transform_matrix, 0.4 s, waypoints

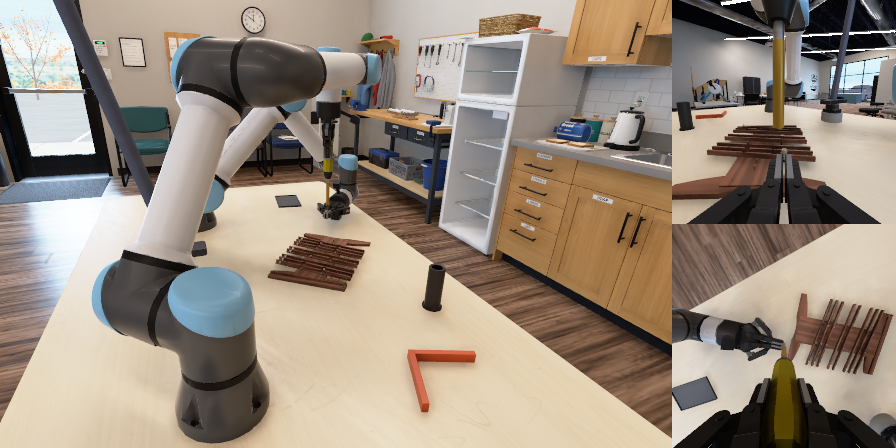R 478 190 293, 2 -1 -100, -45 -89 0, 28. L 488 208 71, -64 -77 0, -77 64 0, 1. Camera 38 -926 521, 36 85 -37, 92 -38 3
right matrix: 0.891 -0.455 0.015 0.478 -0.454 -0.891 -0.012 0.190 0.019 0.003 -1.000 0.293; gripper: 0.028
left matrix: -0.001 -0.768 -0.640 0.488 -0.002 0.640 -0.768 0.208 1.000 0.000 -0.002 0.071; gripper: 0.001

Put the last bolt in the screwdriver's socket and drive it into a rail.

right matrix: 0.994 -0.110 0.017 0.474 -0.110 -0.994 -0.009 0.195 0.018 0.007 -1.000 0.276; gripper: 0.019
left matrix: -0.002 -0.768 -0.640 0.488 -0.002 0.640 -0.768 0.208 1.000 0.000 -0.003 0.071; gripper: 0.000
